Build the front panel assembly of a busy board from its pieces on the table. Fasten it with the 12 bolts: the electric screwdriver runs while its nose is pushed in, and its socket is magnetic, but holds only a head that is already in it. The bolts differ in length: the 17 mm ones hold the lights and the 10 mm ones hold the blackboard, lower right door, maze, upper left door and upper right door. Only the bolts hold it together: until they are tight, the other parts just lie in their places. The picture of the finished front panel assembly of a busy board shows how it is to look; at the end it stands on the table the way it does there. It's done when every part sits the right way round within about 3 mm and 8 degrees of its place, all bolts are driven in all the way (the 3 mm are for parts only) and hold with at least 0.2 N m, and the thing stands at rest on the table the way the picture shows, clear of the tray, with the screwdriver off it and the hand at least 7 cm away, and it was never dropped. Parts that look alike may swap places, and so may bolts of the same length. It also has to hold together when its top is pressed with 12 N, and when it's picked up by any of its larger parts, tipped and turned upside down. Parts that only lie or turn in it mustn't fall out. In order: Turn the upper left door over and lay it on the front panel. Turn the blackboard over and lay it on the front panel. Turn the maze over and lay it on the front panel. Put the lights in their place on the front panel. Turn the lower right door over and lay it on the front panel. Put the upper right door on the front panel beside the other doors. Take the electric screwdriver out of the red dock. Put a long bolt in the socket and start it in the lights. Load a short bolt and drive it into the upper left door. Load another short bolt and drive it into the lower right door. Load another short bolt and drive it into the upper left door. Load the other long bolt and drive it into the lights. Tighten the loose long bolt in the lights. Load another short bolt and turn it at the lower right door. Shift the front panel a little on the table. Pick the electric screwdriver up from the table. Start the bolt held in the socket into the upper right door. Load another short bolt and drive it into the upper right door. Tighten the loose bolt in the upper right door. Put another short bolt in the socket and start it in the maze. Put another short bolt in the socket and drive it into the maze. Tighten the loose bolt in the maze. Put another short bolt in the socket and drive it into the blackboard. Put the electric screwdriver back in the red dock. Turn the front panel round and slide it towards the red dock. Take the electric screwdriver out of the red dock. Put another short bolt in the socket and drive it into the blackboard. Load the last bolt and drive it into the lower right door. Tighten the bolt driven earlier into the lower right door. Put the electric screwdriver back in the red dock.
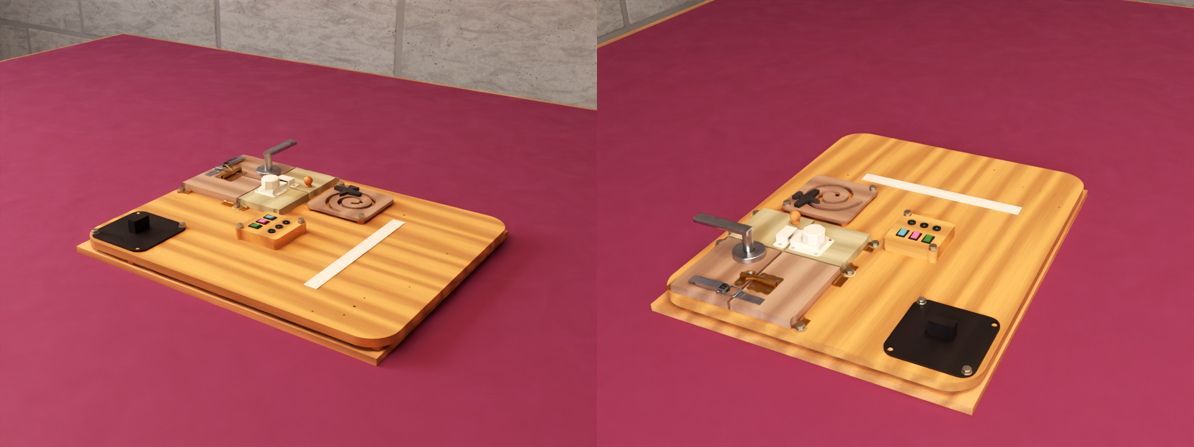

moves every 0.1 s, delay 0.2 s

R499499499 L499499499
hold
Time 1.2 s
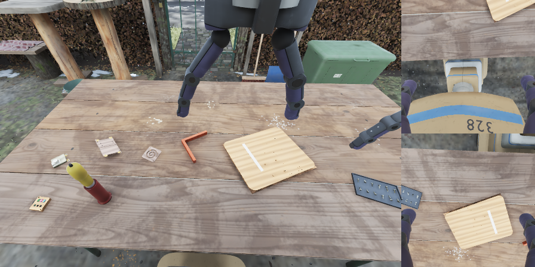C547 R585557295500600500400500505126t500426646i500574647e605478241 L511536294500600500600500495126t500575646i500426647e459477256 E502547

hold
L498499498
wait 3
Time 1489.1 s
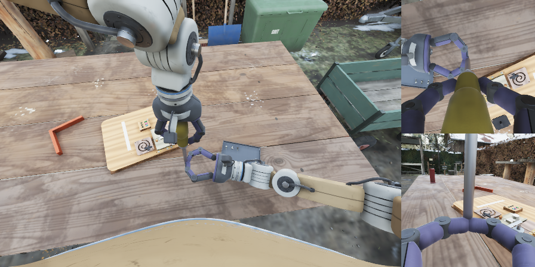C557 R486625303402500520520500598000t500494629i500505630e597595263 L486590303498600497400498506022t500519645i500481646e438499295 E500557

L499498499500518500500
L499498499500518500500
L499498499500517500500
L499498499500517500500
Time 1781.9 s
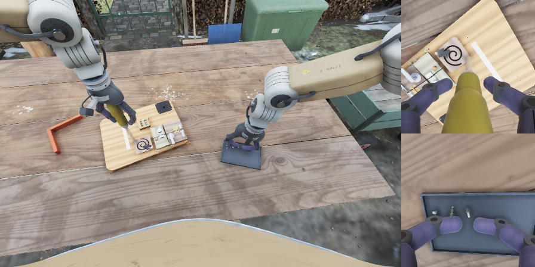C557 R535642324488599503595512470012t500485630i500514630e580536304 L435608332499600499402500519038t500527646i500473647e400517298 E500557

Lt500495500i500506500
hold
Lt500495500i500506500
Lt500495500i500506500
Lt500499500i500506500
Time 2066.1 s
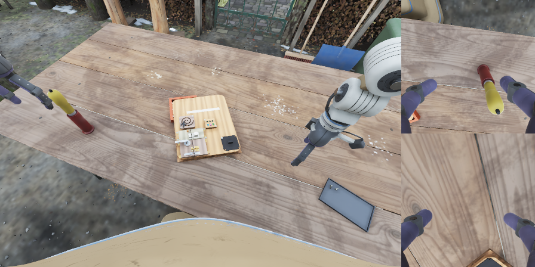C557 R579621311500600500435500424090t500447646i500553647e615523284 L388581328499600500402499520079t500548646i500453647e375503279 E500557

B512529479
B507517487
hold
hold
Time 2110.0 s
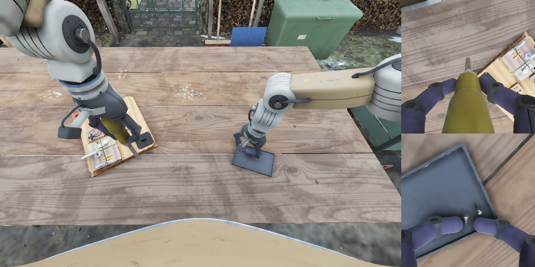C557 R541648326496600505434494575012t500486630i500514631e585548302 L452585303497600498402498520022t500519646i500481646e405495289 E500557

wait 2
Rt500501500i500499500 Li500543472
R500501498t500503499i500496498
R500502498
R500502499t500503499i500496498
Ri500497499
hold
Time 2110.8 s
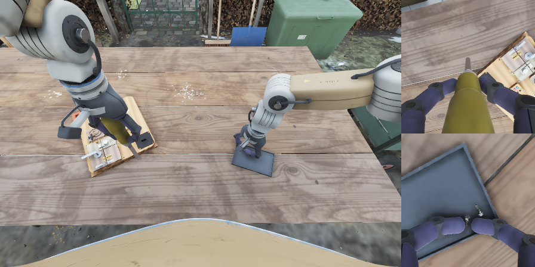C557 R541648326496600505434494575006t500489628i500511629e585549302 L452585303497600498402498520022t500519646i500481646e405495290 E500557

Rt500501501i500498500
R500500499
hold
Rt500501501i500498499
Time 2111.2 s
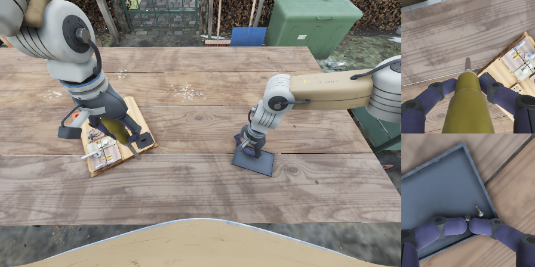C557 R541649326496600505434494575001t500491627i500508628e585549302 L452585303497600498402498520022t500519646i500481646e405495290 E500557

hold
Rt500501501i500498500
hold
hold
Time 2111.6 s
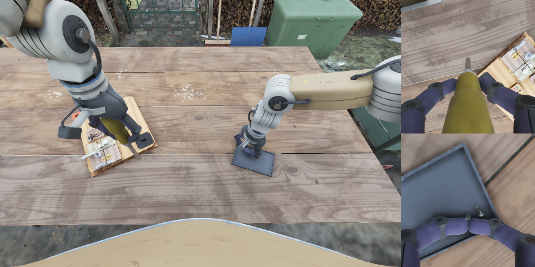C557 R541649326496600505434494575000t500492627i500507628e585549302 L452585303497600498402498520022t500519646i500481646e405495290 E500557

R500501499t500501501
Ri500498499
hold
R500500499t500502500i500496498
R500498499t500503500i500495498
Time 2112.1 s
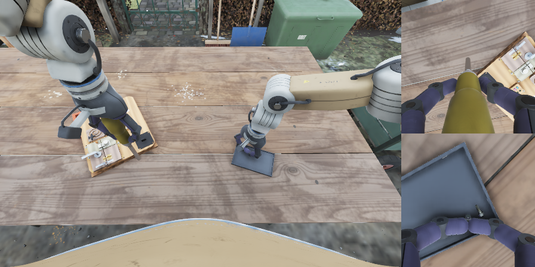C557 R542649326496600505434494575000t500492627i500507629e585549302 L452585303497600498402498520022t500519646i500481646e405495290 E500557

R500495499
R500491499i500494497
R500488499t500504499i500494497
R500486499t500504498
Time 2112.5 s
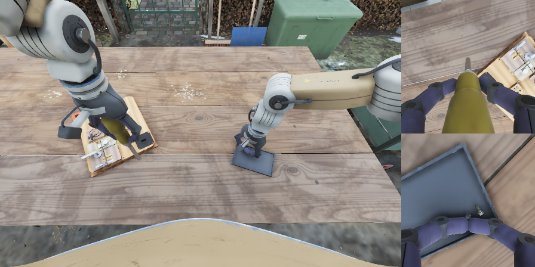C557 R541648325496600505434494575000t500493628i500507629e585549302 L452585303497600498402498520022t500519646i500481646e405495290 E500557

R500487499
Ri500493496
hold
hold
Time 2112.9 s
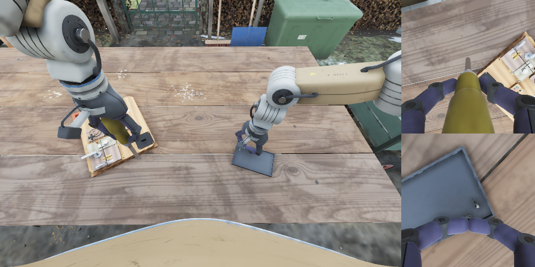C557 R541643326496600505434493575000t500493629i500507630e587546302 L452585303497600498402498520022t500519646i500481646e405495290 E500557

R500498498
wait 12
Rt500504497
hold
hold
hold
hold
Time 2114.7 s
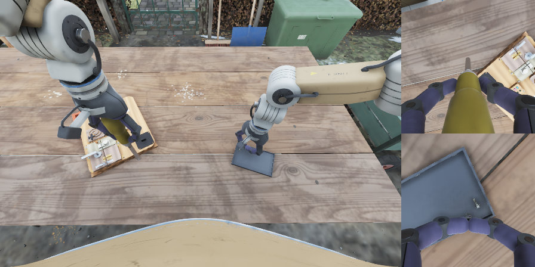C557 R541643325496600505434493575000t500493629i500507630e587545302 L452585303497600498402498520022t500519646i500481646e405495289 E500557

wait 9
Ri500494497
hold
hold
R500498499
R500493499 L501498499
R499486498500502500500 L502498500
R496479497498509501500 L503497500
R493476497496516502500 L503497501
R490477496494522503500 L504497501
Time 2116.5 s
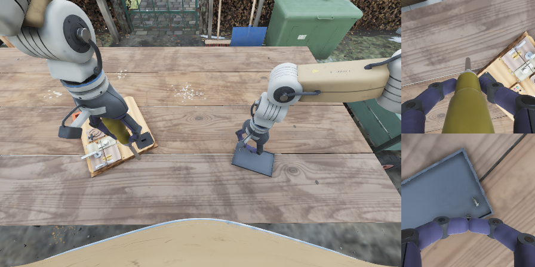C557 R541640325496600505435493576000t500493629i500507630e587544302 L452585303497600498402498520022t500519646i500481646e405495290 E500557

R487481495493525505500 L504497501
R484487494493522507500 L505497502
R483492494494517508500e502502499 L505497502
R483495494496511509500 L505497501
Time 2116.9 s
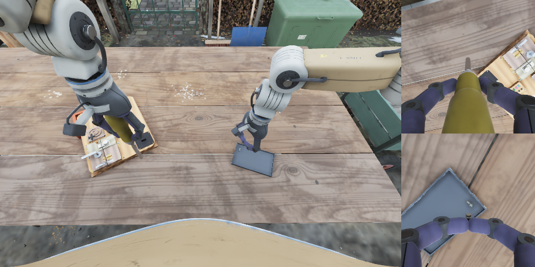C557 R538632324493600500456497590000t500493629i500507630e587541302 L454585304497600498402498520022t500519646i500481646e407495290 E500557

R483496494497508511500 L505497501
R483497495498507511500 L505497501
R483496495498506511500 L505496502
R483497494498506511500 L504497502
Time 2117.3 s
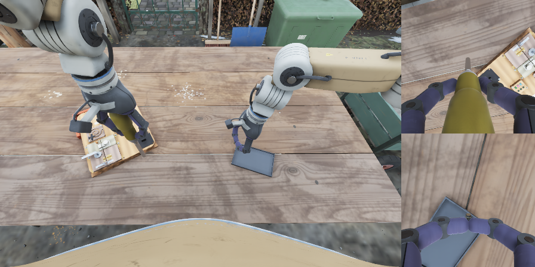C557 R529629321478597495480500598000t500493629i500507630e590544301 L456584305497600498402498520022t500519646i500481646e409495291 E500557

R483497495498506512500 L504497502
R484497495499505512500 L505497502
R485497495500505511500 L505497502
R485497495500505511500 L505497501
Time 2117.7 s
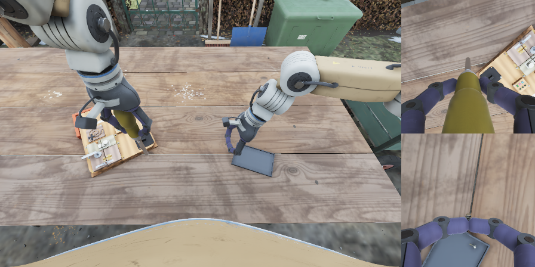C557 R521628320462592495489500599000t500493629i500507630e594548299 L458584306497600498402498520022t500519646i500481646e411495291 E500557

R485497495499505511500 L504497501
R485497494499505511500 L504497502
R485498494500505512500 L504497502
R485497495500505512500t500505497 L504497502
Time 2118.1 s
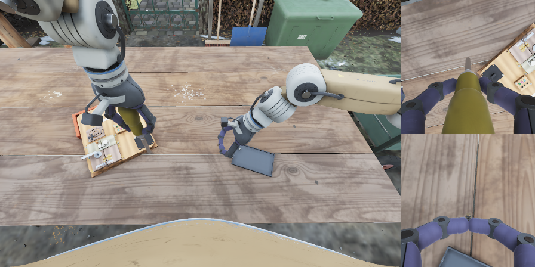C557 R514627318447585498497500600000t500493629i500507630e598554296 L460583308497600498402498520022t500519646i500481646e413495292 E500557

R486497495500505512500 L504497501
R487498495501504511500e507513491 L504497501
R487498495501503511500 L504497502
R487498496501503511500 L504497502
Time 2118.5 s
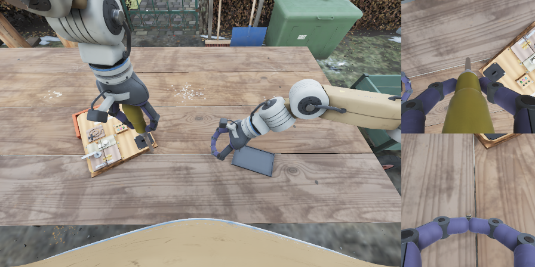C557 R507627316434575502504501600000t500493629i500507630e602561291 L462583309497600498402498520022t500519646i500481646e415495292 E500557

R486498495501504512500 L504497502
R487498495501504512500 L504497502
R488498495502503511500 L504496501
R488498496502503511500 L504497501
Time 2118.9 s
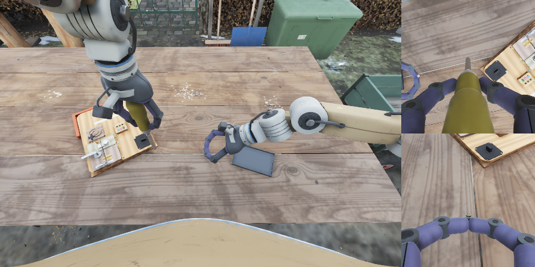C557 R501626315423563507509500600000t500493629i500507630e604567287 L464582310497600498402498520022t500519646i500481646e417495293 E500557

R488498496502503512500 L504497502
R489499496502503512500 L504497502
R490499496502502511500 L504497502
R490499496502502511500 L504497501
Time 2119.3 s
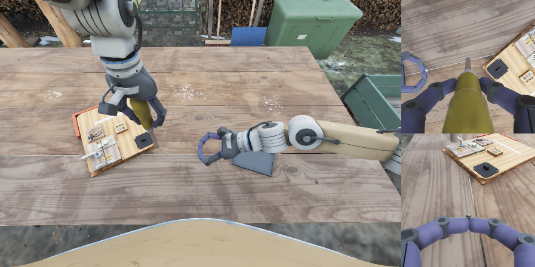C557 R496625314415551511513500599000t500494629i500507630e604574282 L466582311497600498402498520022t500519646i500481646e419495293 E500557

R490499496502502511500 L504497501
R490499496502502511500 L504497502
R491499496502502511500 L505497502
R493499497502501511500 L507498501
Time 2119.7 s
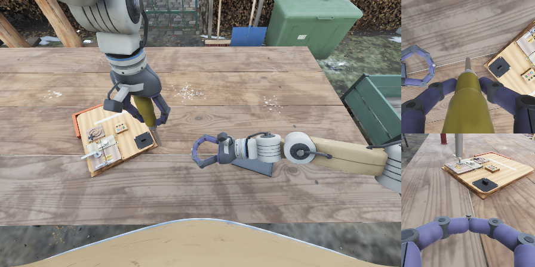C557 R491625313407534515516500599000t500494629i500507630e603581277 L468581313497600498402498520022t500519646i500481646e421494293 E500557

R494499497502501511500e492511494 L509498500
R494499497502501511500 L513499500
R495499497502501510500 L517500500
R495499498502501509500 L519501499
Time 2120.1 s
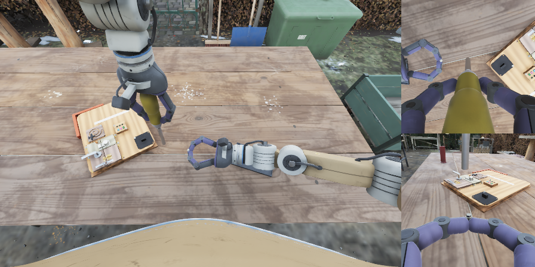C557 R487625312403519518518500598000t500494629i500507630e600586273 L471581314497600498402498520022t500519646i500481646e424495294 E500557

R495499498501501508500 L519501498
R496499499501501506500 L517503498
R498499499501501504500 L515504499
L513506499
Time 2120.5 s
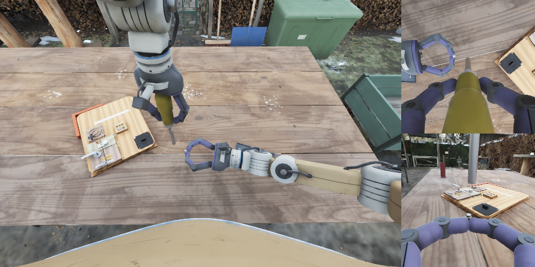C557 R485624311402505519519500598000t500494629i500507630e596591270 L479582314497600498402498520022t500519646i500481646e432496294 E500557

L510507499
L507505499
L504502499e504500500
hold
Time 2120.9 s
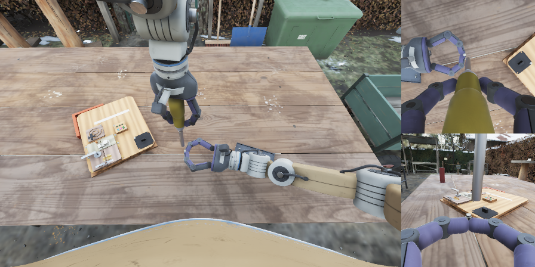C557 R485624312402501520520500598000t500494629i500507630e595592269 L485585314497600498402498520022t500519646i500481646e438498295 E500557

hold
hold
hold
hold
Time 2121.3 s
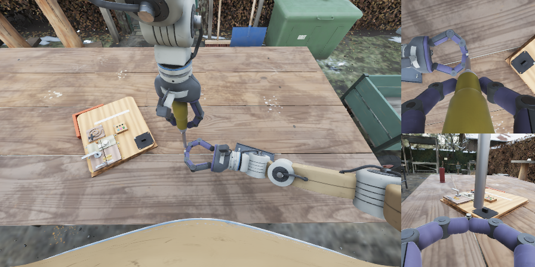C557 R485625312402501520520500598000t500494629i500507630e595592269 L486587314497600498402498520022t500519646i500481646e439499295 E500557

hold
hold
R499499499
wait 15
Rt500504496
hold
hold
Ri500495498
hold
hold
hold
hold
hold
L499499497500497499500
L499502496500491499500
L499503495500486500500
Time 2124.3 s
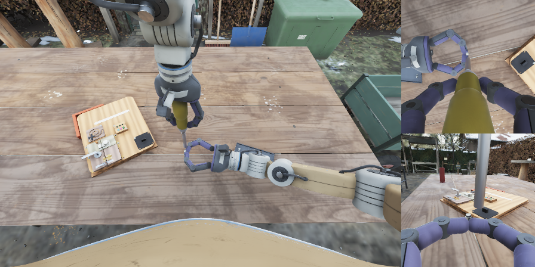C557 R485625312402501520520500598000t500493629i500507630e594592269 L486587314497600498402498520022t500519646i500481646e439499295 E500557

L499501494500484500500
L499500494500483500500
R499498499 L498499496500484500500
L498499497500484500500
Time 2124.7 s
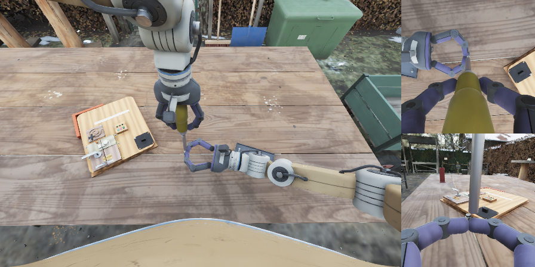C557 R485625311402501520520500598000t500493629i500507630e594592269 L486588312498600498400498502022t500519646i500481646e438501296 E500557

L499499498500484500500
L500499499500484500500e501501500
L500499499500484500500e502496497
L500498498500487500500
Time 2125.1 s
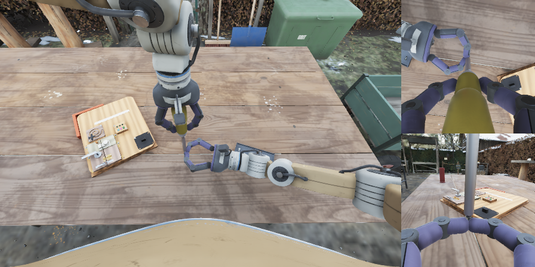C557 R485624312402501520520500598000t500493629i500507630e594592269 L486589311498600498402498481022t500519646i500481646e437503298 E500557

L499498497500493500500
hold
L498499498
L498499499
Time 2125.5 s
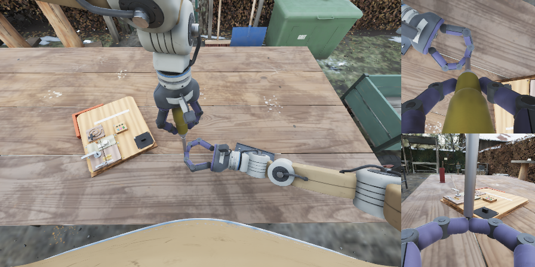C557 R484624312402501520520500598000t500493629i500507630e595592269 L486588311499600497408498460022t500519646i500481646e437501297 E500557

hold
L499499500
hold
L500499499
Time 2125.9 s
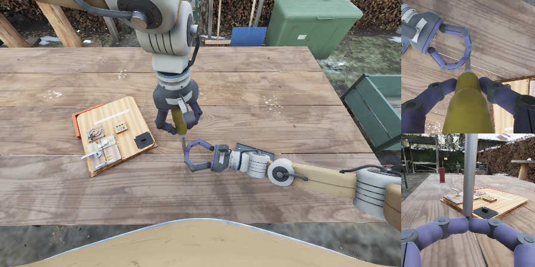C557 R485624312402501520520500598000t500493629i500507630e595592269 L486589311499600497408498460022t500519646i500481646e437501297 E500557

hold
L500499497
hold
L499499498
